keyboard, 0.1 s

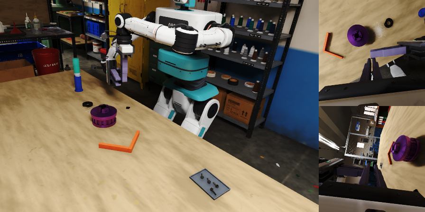R -172 409 1034, 38 0 -93, 0 100 0, 16. L -142 394 1034, 0 100 0, -37 0 93, 6. Base. Camera 1337, 3 46 89, 100 -6 0

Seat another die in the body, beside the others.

R> x8 L> z2
